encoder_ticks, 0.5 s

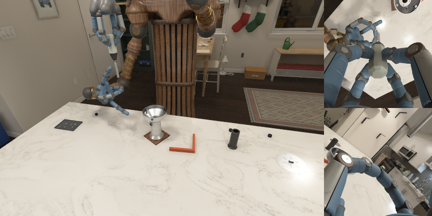R joints 88 22 -76 107 120 -71 18, 620 -208 1028, 34 91 23, 94 -35 0, 0, tips 0 -7 162, 131 0 169, 0 9 162, -131 0 168. L joints -3 114 -82 69 110 -105 -14, 622 -200 1288, 0 0 -100, 0 100 0, 27, tips 0 23 177, 23 0 177, 0 -24 178, -23 0 178. Torso joints 288. Base. Camera 1384 189 1434, -83 -18 -53, -19 98 -5
3054,2294,1181,3268,3415,1241,2249,0,0,-7,162,131,0,169,0,9,162,-131,0,168,2010,3343,1114,2828,3295,851,1889,27,0,23,177,23,0,177,0,-24,178,-23,0,178,288,0,0,2048

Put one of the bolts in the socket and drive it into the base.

3054,2293,1181,3268,3415,1241,2249,0,0,-7,161,131,0,169,-1,7,161,-131,0,169,2008,3322,1116,2842,3276,862,1836,12,-1,0,163,-2,3,162,-3,7,157,8,-1,158,288,0,0,2048
